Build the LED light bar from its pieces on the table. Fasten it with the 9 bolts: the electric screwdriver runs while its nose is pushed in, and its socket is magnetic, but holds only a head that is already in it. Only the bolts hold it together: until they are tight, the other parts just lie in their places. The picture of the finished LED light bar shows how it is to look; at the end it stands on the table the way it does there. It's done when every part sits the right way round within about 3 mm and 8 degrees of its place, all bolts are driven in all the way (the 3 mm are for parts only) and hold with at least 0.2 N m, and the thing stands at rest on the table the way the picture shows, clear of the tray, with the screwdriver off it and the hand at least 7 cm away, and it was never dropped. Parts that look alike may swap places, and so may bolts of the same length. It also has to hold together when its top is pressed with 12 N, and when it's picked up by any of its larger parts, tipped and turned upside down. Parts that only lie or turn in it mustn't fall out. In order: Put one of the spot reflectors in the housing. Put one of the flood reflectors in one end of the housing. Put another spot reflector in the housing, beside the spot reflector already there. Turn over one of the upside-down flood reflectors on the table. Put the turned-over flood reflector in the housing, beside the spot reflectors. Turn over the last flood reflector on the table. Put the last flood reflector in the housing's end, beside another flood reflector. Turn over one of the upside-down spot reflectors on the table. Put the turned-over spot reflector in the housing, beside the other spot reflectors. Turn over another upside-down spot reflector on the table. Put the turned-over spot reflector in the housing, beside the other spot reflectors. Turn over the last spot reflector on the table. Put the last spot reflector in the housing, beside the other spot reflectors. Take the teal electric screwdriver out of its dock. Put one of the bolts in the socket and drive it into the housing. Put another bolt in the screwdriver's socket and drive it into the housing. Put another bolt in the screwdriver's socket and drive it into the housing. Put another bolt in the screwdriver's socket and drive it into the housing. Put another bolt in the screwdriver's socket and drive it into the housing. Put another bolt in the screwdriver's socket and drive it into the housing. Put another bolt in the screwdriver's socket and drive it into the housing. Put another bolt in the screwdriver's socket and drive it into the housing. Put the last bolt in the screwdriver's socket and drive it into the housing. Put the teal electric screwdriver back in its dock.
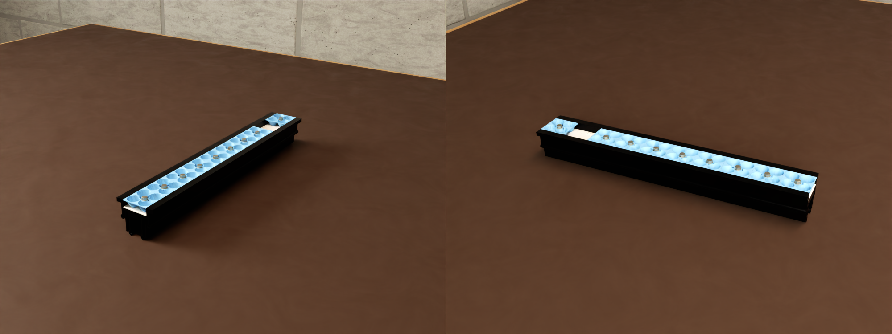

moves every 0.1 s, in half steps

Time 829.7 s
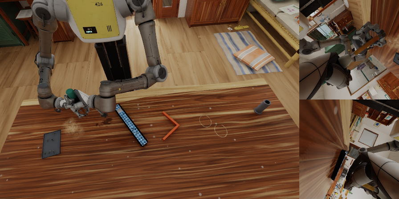C556 R405697354570522432570499571000t519545622i520556623m507547572r489545564e320679451 L390661347411503454545494411000t522437616i522460574m506461573r490464567e507668408

hold
hold
hold
hold
hold
Lm500489491
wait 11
Li501493487
hold
hold
hold
hold
hold
Lm501489490
hold
hold
hold
hold
Lm500489490
Li500493487
hold
Lm499489491
hold
hold
hold
hold
hold
R503496501
R501494502
R501492504
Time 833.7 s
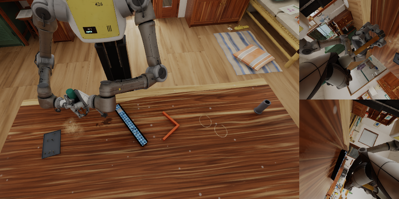C556 R405696354570522432570499571000t519545622i520556623m507547572r489545564e320679451 L390661347411503454545494411000t522437616i521460574m506461573r490464567e507668408

R501492504
R503492501
R503494501
R503496501500498500500 Lm500489490
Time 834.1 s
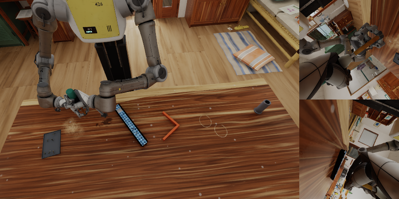C556 R405695354570522432570499572000t519545622i520556623m507547572r489545564e320679451 L390661347411503454545494411000t522437616i521460574m506461573r490464567e507668408

R503496501500494500500
hold
R503496501
R503496503498504501500
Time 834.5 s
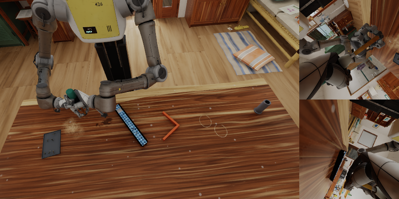C556 R405695354571522434568499573000t519545622i520556623m507547572r489545564e319678449 L390661347411503454545494411000t522437616i521460574m506461573r490464567e507668408

R503496503498510501500
R503496503500508500500
R501496504t501503499
Rt501503499
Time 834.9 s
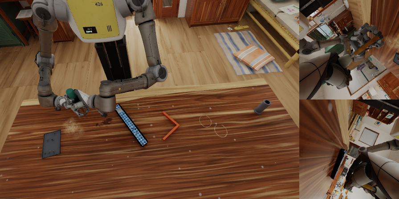C556 R405694354569522431571499570000t519544622i520556623m507547572r489545564e320679452 L390661348411503454545494411000t522437616i521460574m506461573r490464567e507668408

R501496502500496500500t501503499
R501496502t501503499 Li501493487r499491491
Rt501503499
R501502502t501503499 Lm501489491
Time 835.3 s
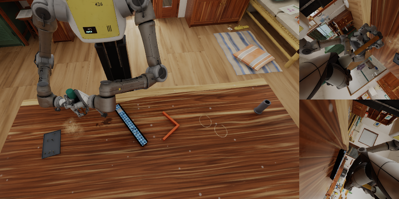C556 R405694354570522432570499571000t519544622i520556623m507547572r489545564e319679451 L390661347411503454545494411000t522437616i522460574m506461573r490464567e507668408

R503508501t501503499
R503514501t501503499
R503516501t501503499
R503512501t501503499
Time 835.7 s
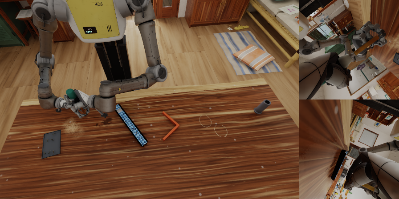C556 R405697354570522432570499571000t519545622i520555622m507547572r489545564e320679451 L390661347411503454545494411000t522437616i522460574m507461573r490464567e507668408

Rt500503499i500498500 Lm500489491
R501500502
hold
Rt500504499i500498499 Li500493487m499489491
Ri500497499
hold
Lr500491492
Ri500498499m500500501r500500501
Rm500500503r500499502
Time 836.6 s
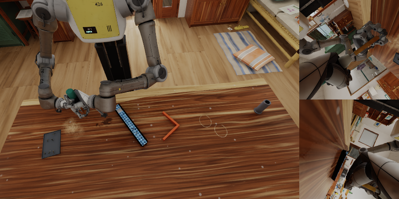C556 R405698354570522432570499571000t519546623i520555623m507547572r489545564e320679451 L390661348411503454545494411000t522437616i521460574m506461573r490464567e507668408

Rr500499503 Lr499491492
Rm500500503 Lm500489490
hold
hold
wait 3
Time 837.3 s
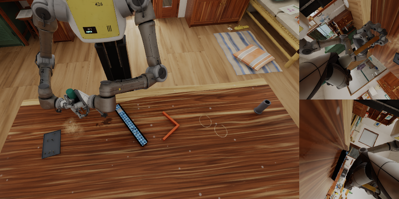C556 R405698354570522432570499571000t519546623i520555623m507547575r489544567e320679451 L390661348411503454545494411000t522437616i521460574m506461573r490464567e507668408

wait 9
Li501493487
hold
Lm500489491
hold
hold
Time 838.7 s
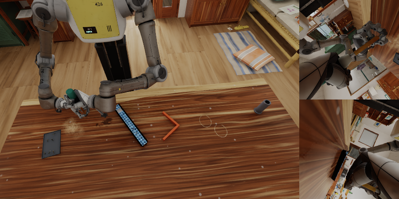C556 R405698354570522432570499571000t519546623i520555623m507547575r489544567e320679451 L390661347411503454545494411000t522437616i522460574m506461573r490464567e507668408

hold
hold
hold
hold
hold
Li500493487
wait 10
Lr499491492
hold
hold
hold
hold
hold
